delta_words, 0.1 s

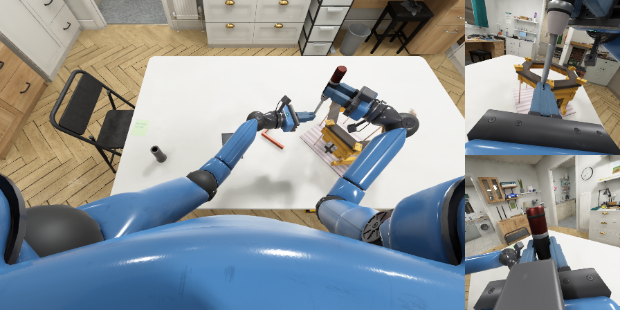R 320 450 457, -77 -2 63, 63 0 77, 30. L 307 596 457, 98 10 18, 18 0 -98, 2. Base. Head 0 64. Camera 826, 0 90 44, 100 0 0

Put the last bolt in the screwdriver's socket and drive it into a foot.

R right 0 close 30 L up 6 tipaway 0 close 2 B500500500 E501500
